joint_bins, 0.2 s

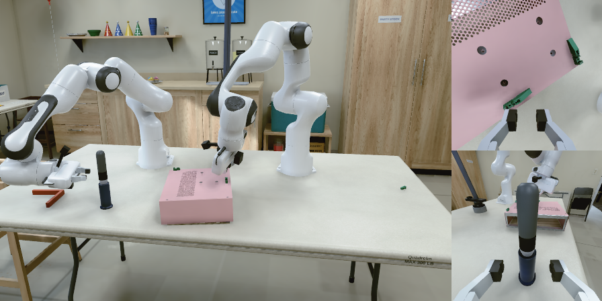R joints -20 51 -9 89 53 117 -153, 578 -426 138, -33 94 -9, 94 33 0, 59. L joints 30 13 -2 129 23 54 -94, 471 93 155, -34 -16 -93, -91 30 28, 24. Camera 1748 316 617, -94 -17 -29, -17 99 -1

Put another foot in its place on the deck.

128 128 128 128 128 128 128 189 129 126 130 131 119 120 108 77
